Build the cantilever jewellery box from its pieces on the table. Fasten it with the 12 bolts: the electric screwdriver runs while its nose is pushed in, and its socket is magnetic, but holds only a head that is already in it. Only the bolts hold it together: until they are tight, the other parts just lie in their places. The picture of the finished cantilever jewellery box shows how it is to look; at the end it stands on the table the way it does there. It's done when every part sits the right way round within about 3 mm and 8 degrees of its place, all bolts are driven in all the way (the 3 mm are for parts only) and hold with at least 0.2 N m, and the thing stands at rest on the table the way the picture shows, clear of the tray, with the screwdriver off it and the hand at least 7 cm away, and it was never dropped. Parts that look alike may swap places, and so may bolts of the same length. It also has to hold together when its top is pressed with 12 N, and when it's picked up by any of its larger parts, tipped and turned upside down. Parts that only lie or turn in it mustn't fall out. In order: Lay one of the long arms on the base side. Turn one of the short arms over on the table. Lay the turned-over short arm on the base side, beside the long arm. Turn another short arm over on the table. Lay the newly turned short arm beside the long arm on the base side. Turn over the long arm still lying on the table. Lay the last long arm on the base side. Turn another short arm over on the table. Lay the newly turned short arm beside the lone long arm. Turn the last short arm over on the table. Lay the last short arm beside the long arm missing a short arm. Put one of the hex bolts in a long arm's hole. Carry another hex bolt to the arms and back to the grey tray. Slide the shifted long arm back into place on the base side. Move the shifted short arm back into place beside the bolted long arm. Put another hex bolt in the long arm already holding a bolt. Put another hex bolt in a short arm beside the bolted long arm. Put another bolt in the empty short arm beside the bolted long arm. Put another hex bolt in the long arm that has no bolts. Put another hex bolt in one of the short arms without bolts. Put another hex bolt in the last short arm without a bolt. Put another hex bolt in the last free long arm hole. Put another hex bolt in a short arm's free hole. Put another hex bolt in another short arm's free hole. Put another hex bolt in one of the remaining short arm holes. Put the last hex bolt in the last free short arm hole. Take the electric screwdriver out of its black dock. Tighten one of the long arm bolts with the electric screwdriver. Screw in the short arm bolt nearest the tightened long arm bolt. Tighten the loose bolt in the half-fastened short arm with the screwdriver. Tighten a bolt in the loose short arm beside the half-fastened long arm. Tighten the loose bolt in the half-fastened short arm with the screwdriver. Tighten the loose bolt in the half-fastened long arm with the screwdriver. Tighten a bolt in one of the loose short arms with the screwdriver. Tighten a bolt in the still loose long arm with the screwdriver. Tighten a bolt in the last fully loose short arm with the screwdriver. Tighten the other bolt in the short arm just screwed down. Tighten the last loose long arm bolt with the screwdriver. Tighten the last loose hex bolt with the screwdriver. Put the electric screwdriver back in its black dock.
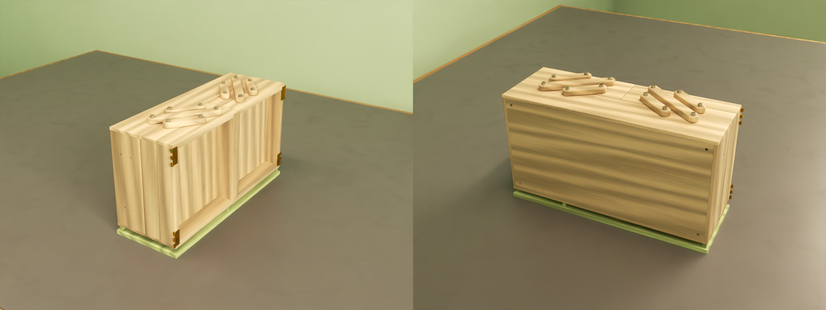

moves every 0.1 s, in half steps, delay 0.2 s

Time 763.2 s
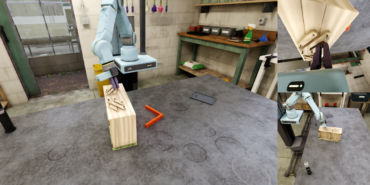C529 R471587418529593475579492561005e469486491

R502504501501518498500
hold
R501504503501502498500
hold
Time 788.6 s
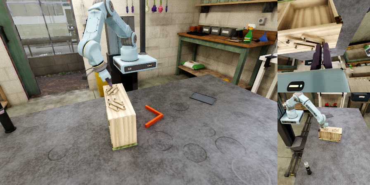C529 R462585425533593514463499593005e452497488

hold
hold
hold
hold
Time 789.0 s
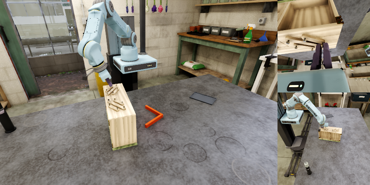C529 R462585425533593514463499593005e452497488

hold
hold
hold
hold
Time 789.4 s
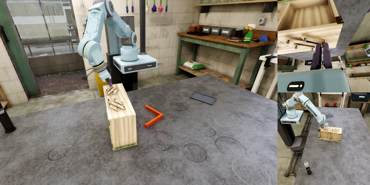C529 R462585425533593514463499593005e452497488

hold
hold
hold
hold
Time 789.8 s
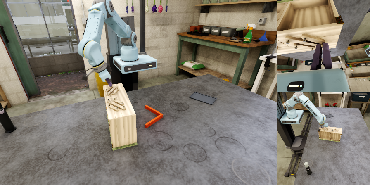C529 R462585425533593514463499593005e452497488

R498502499503500499500
hold
R500504500
R499502502
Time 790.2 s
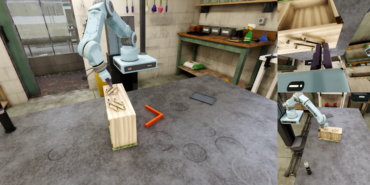C529 R462586424533593515463498593005e451498487

R497504501
R497506501
R500506500
R500506500500502500500
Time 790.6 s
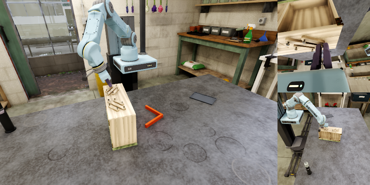C529 R461586425533593515463499593005e451498487

R500504500500512500500
R500504500500526500500
R500504500500534500500
R501504503500536500500
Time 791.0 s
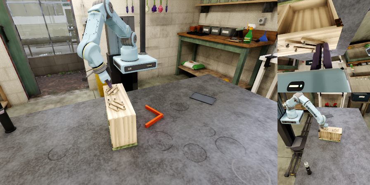C529 R461587425535593511472498596005e451497488

R501504503502536501500
R502504501502536501500
R502504501502536501500
R502504501500534500500
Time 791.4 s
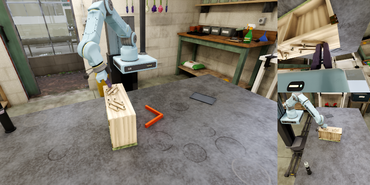C529 R461587425537593503496498600005e451493490

R502504501500536500500
R502504501502536501500
R501504503502534501500
R501504503502536501500
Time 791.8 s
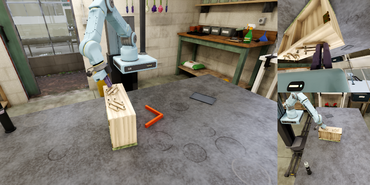C529 R462587425536593493523499597005e453489493

R501504503502536501500
R501504503502536501500
R501504503502534501500e523486503
R501504503502534501500
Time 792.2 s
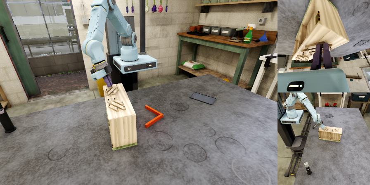C529 R462587425533593484547499588005e455486495

R502504501502536501500
R502504501502536501500
R502504501502536501500
R502504501500536500500
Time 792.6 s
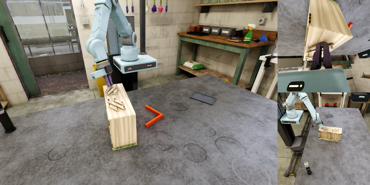C529 R462587425527593475571499570005e460483496

R502504501501534498500
R502504501503534499500
R502504501502522501500
hold
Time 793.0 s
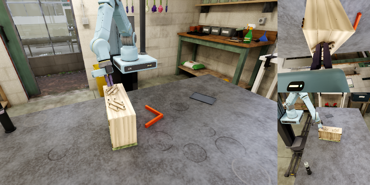C529 R462587425521593469585498552005e465481496

hold
hold
hold
hold
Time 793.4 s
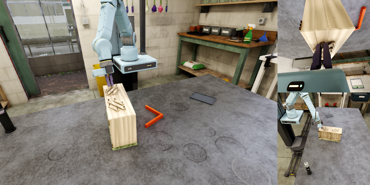C529 R462587425518593468589499546005e466480497

hold
hold
hold
hold
